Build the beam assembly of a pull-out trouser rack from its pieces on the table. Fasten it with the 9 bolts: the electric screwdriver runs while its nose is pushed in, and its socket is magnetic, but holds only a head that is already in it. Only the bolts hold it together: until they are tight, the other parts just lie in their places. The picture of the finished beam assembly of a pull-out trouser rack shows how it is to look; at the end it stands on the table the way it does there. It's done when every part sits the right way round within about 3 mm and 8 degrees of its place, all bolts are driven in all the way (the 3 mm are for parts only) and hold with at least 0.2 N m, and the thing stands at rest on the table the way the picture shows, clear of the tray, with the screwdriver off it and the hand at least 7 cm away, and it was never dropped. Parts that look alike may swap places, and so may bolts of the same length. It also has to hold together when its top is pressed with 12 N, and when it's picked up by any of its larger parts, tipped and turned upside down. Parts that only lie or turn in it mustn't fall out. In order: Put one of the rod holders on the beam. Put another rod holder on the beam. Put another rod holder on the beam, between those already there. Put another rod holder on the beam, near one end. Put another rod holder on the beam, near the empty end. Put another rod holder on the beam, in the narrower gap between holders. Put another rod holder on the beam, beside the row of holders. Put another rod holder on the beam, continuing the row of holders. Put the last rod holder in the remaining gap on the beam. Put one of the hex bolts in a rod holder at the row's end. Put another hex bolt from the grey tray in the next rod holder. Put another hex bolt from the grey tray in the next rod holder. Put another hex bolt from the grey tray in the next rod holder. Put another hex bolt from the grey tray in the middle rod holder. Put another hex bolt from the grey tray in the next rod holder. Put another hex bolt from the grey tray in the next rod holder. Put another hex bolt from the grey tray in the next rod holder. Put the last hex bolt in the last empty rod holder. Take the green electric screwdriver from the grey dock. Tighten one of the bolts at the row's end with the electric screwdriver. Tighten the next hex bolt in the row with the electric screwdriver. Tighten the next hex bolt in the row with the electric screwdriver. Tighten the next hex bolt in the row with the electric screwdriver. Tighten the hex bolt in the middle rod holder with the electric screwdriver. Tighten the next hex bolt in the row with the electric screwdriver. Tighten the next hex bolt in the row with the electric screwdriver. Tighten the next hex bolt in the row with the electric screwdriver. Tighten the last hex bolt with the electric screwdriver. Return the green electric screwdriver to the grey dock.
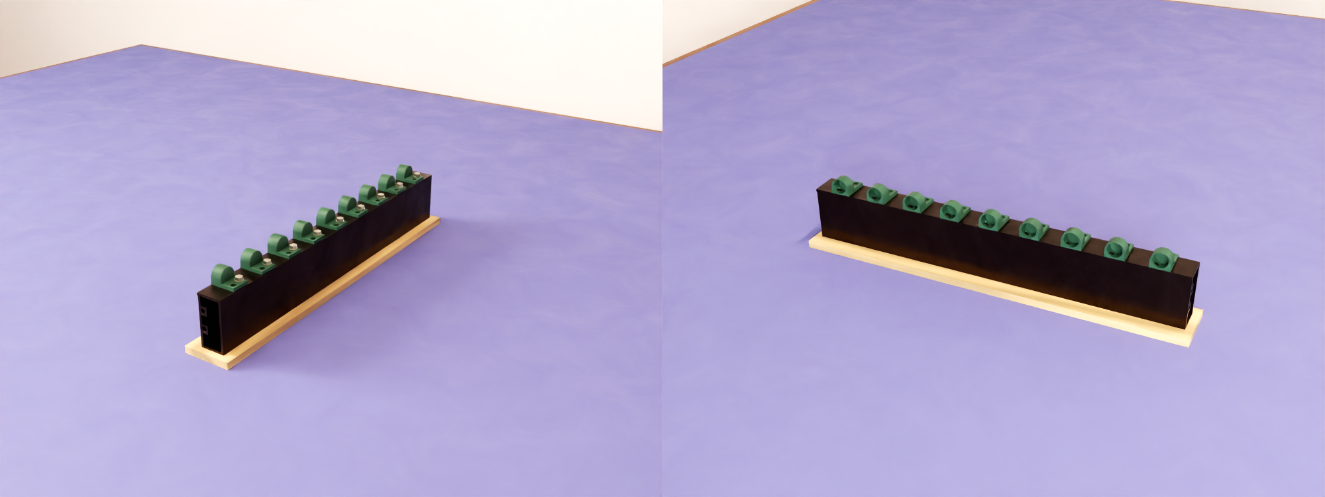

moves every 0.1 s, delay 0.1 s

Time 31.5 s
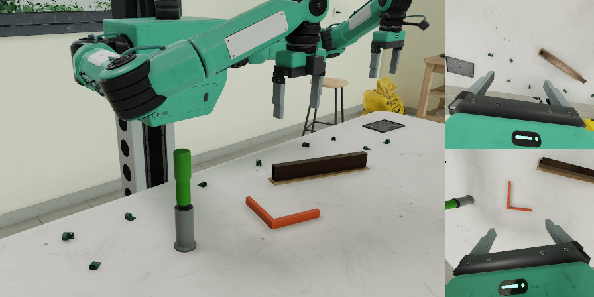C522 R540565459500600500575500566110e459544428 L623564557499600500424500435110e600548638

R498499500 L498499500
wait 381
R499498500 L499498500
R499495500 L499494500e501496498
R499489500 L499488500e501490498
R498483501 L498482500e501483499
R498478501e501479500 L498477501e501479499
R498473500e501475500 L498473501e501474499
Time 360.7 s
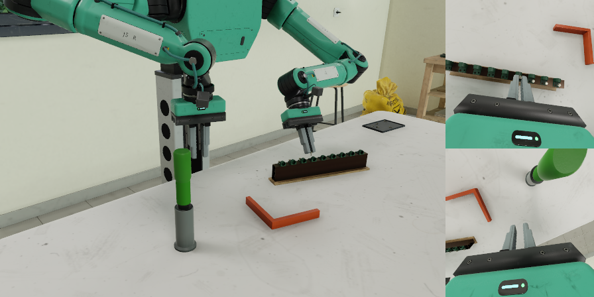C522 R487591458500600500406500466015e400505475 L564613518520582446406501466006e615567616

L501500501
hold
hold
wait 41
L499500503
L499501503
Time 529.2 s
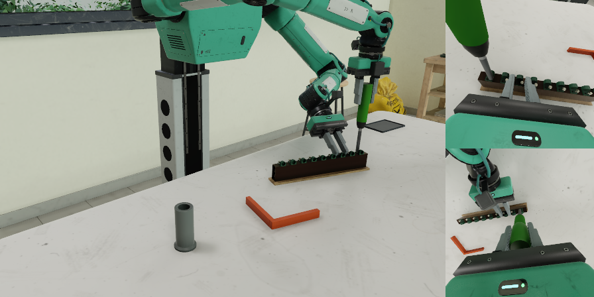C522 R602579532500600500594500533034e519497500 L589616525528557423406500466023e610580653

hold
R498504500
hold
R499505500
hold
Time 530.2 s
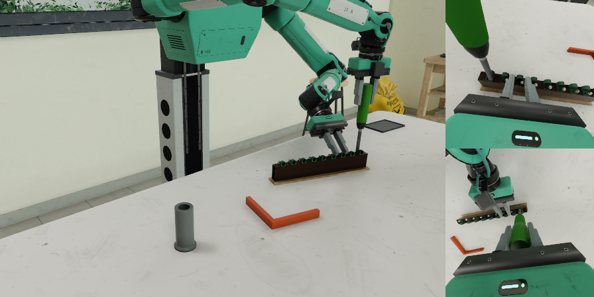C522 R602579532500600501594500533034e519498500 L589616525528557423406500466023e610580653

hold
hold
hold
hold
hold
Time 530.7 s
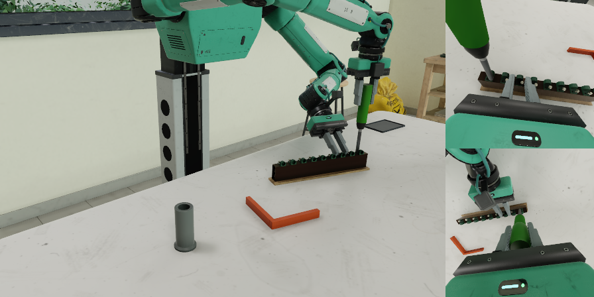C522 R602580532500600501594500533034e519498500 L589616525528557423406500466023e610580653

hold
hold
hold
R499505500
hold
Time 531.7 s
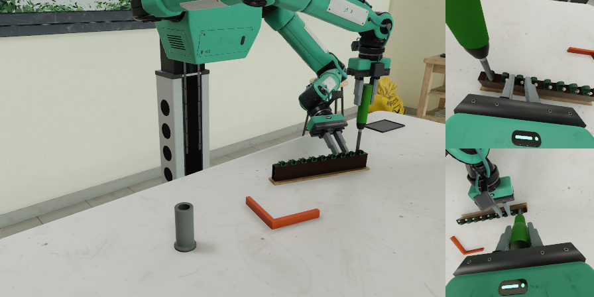C522 R602580532500600500594500533034e519498500 L589616525528557423406500466023e610580653

R498501500
R498493492
R497489485
R495488492
R492489497
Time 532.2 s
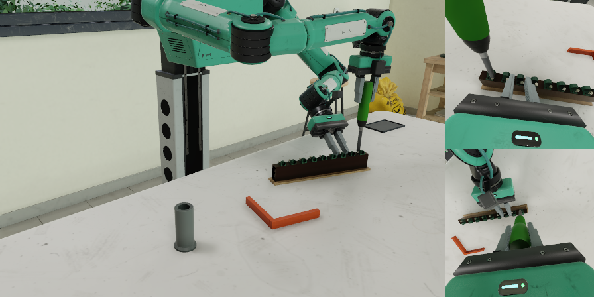C522 R602577532499600502594500533034e516531498 L589616525528557423406500466023e610582652

R487492495
R483495495
R482498495
R486500497
R493500499
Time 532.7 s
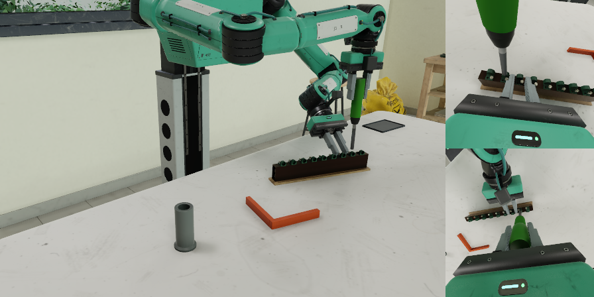C522 R595575529500600500594500533034e511530493 L588616525528557423406500466023e610582652

hold
hold
hold
hold
hold
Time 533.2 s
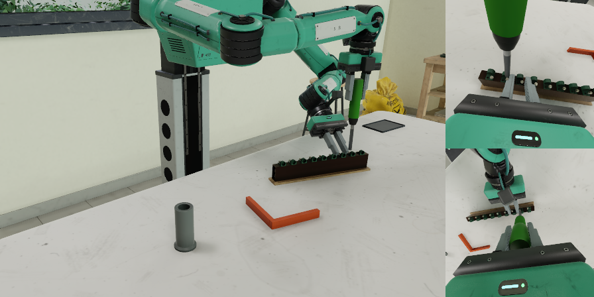C522 R594576529499600500594500533034e510531492 L589616525528557423406500466023e610582652

hold
hold
hold
hold
hold
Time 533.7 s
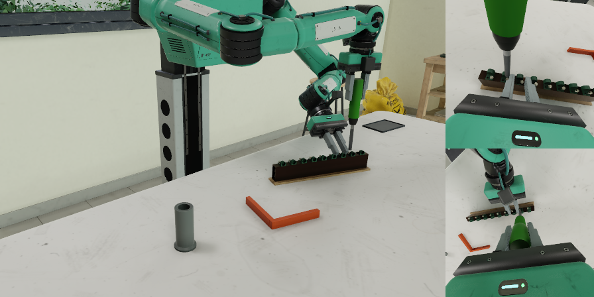C522 R594576529499600501594500533034e510531492 L589616525528557423406500466023e610582652

hold
hold
hold
hold
hold
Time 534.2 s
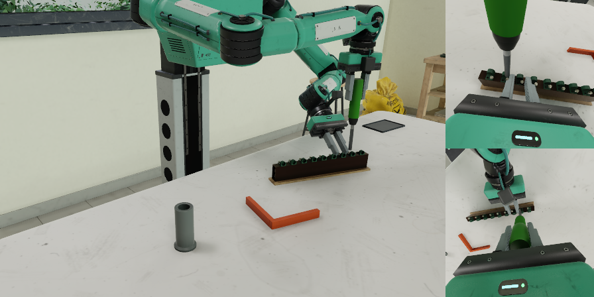C522 R594576529499600501594500533034e510531492 L589616525528557423406500466023e610582652

hold
hold
hold
hold
hold
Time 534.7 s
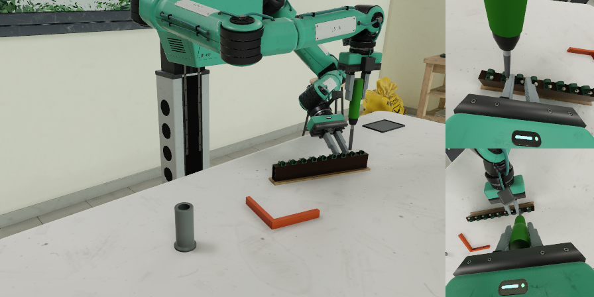C522 R594576529499600501594500533034e510531492 L589616525528557423406500466023e610582652

hold
hold
hold
hold
hold
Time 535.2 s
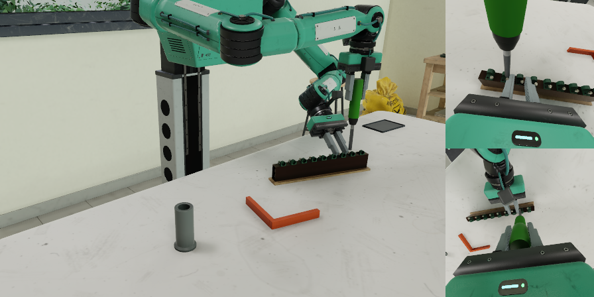C522 R594576529499600501594500533034e510531492 L589616525528557423406500466023e610582652

R498498500
hold
hold
hold
R498499502
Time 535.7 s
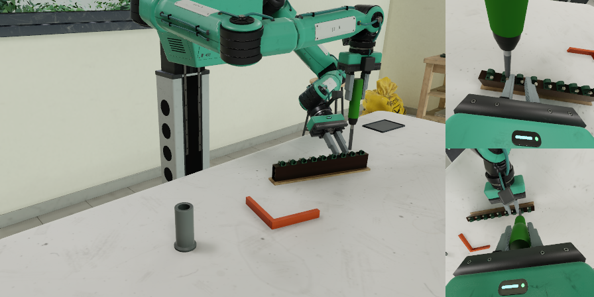C522 R594575529499600501594500533034e510531492 L589616525528557423406500466023e610582652

R498499504
hold
hold
hold
hold
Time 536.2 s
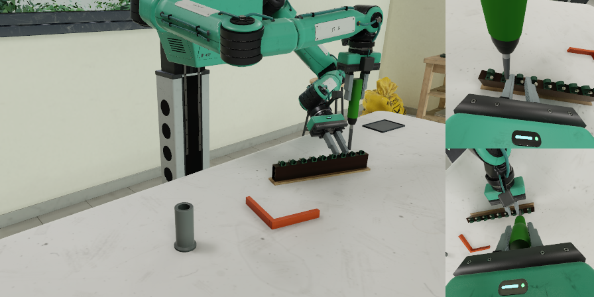C522 R594576530499600500594500533034e510531492 L589616525528557423406500466023e610582652

hold
hold
hold
hold
hold
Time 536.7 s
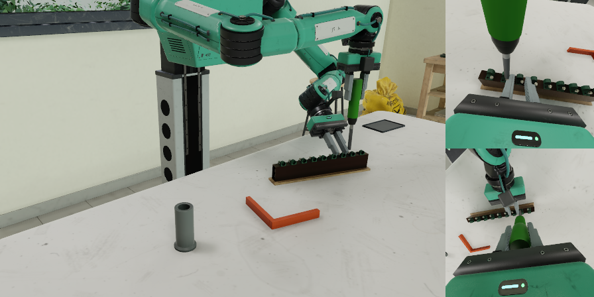C522 R594576530499600501594500533034e510531492 L589616525528557423406500466023e610582652

hold
hold
hold
hold
hold
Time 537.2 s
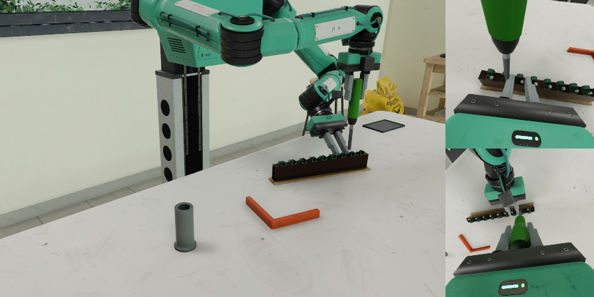C522 R594576530499600501594500533034e510531492 L589616525528557423406500466023e610582652

hold
hold
hold
hold
hold
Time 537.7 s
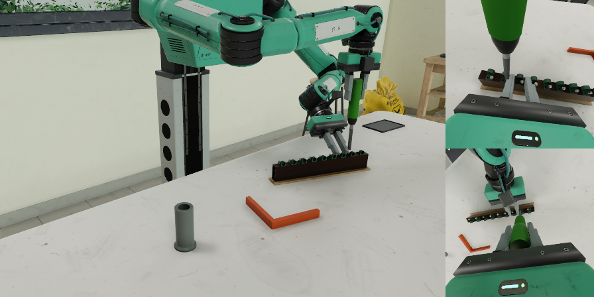C522 R594576530499600501594500533034e510531492 L589616525528557423406500466023e610582652

hold
hold
hold
hold
hold
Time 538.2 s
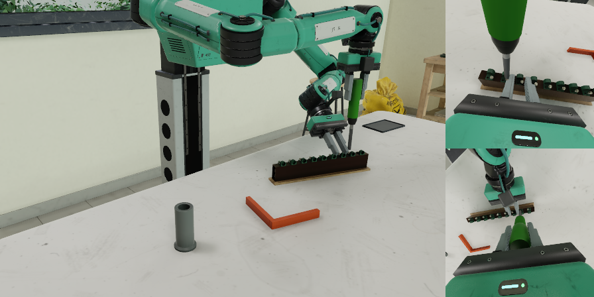C522 R594576530499600501594500533034e510531492 L589616525528557423406500466023e610582652

hold
hold
hold
hold
hold
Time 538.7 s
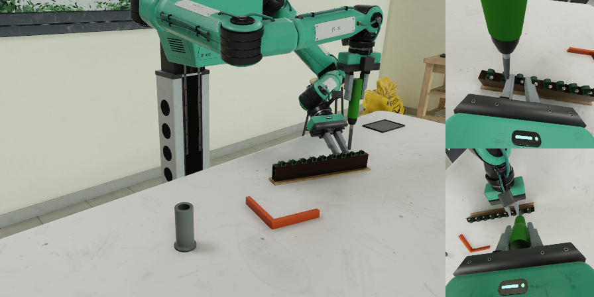C522 R594576530499600501594500533034e510531492 L589616525528557423406500466023e610582652

hold
R499501501
R499504501
R498505500
R498505499
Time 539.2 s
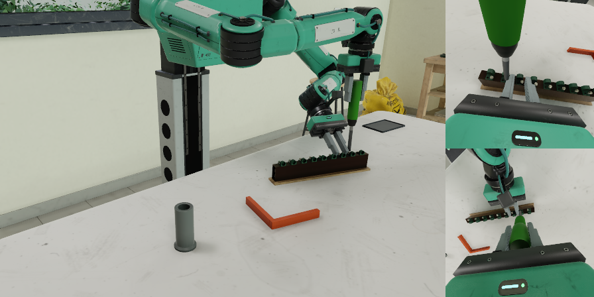C522 R594577530499600501594500533034e510532492 L589616525528557423406500466023e610582652

R499505500
R499506500
hold
hold
R499503499
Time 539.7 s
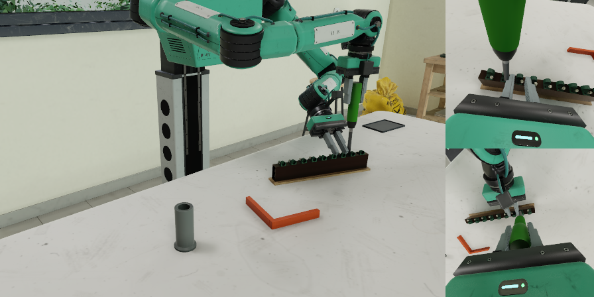C522 R594579531499600500594500533034e510533492 L588616525528557423406500466023e610582652

R498504499
hold
R498504500
R499504500
hold
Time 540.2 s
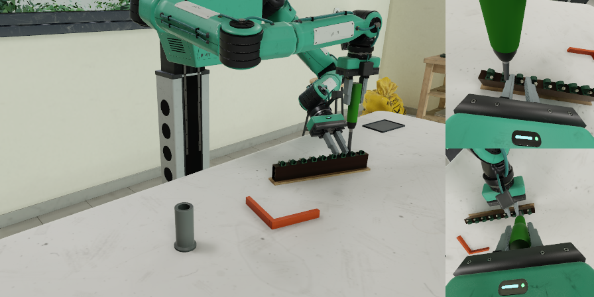C522 R594579530500600500594500533034e510533492 L588616525528557423406500466023e610582652

R499504500
hold
R498505500
hold
hold
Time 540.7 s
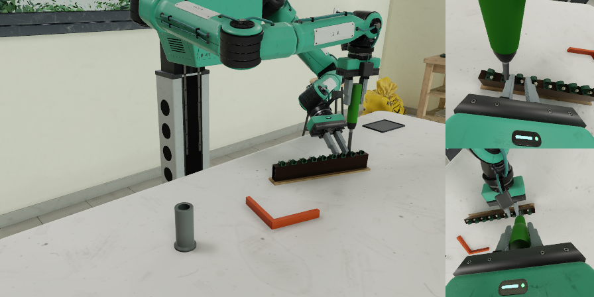C522 R594579531500600500594500533034e510533492 L588616525528557423406500466023e610582652

hold
hold
R499505500
hold
hold
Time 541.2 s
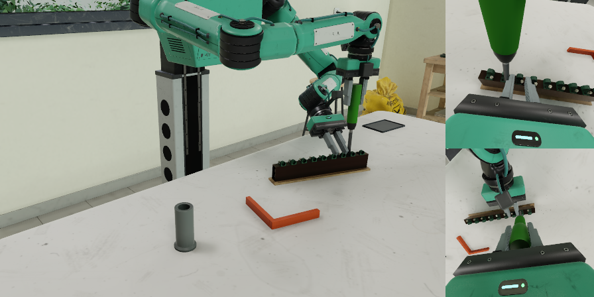C522 R594580530499600500594501533034e510533493 L588616525528557423406500466023e610582652

hold
hold
hold
R498505500
hold
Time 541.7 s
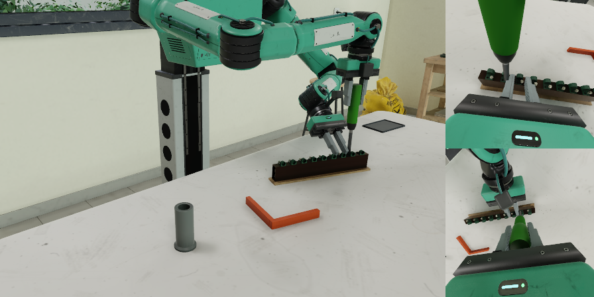C522 R594580530499600500594501533034e510533493 L588616525528557423406500466023e610582652

hold
hold
hold
hold
R499505500
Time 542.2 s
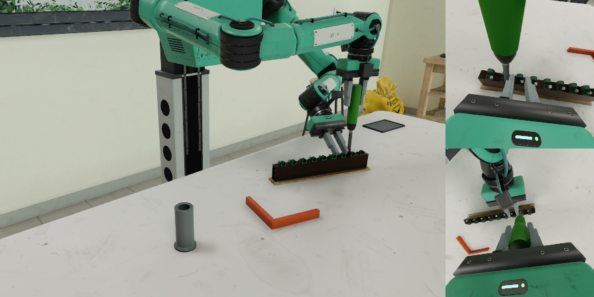C522 R594580530499600500594500533034e510533492 L588616525528557423406500466023e610582652

hold
hold
hold
hold
hold
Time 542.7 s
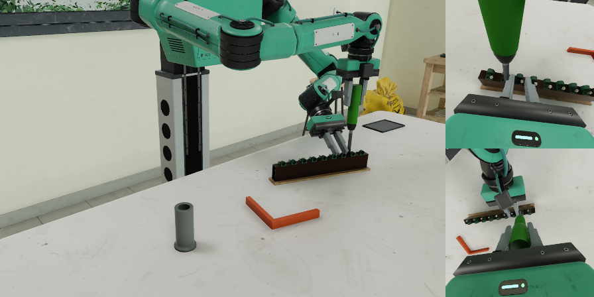C522 R594580530499600500594501533034e510533493 L588616525528557423406500466023e610582652

R498499500
R498491500
R498484500
R498478500
R497479500
R496485499
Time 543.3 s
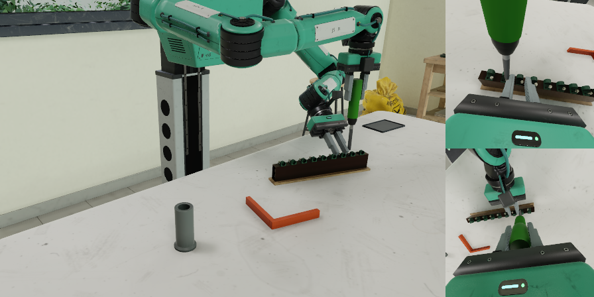C522 R594575530499600501594500533034e510531492 L589616525528557423406500466023e610582652

R492491497
R487495497
R483498496
R483500495
R487503496
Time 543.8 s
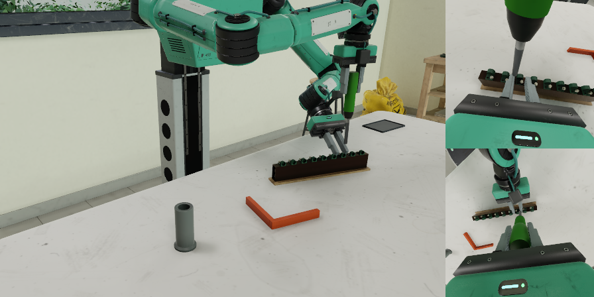C522 R590571529500600500594500533034e507530489 L589616525528557423406500466023e610582652

R492506497
R496508499
R498510500
R499508501
R499503500
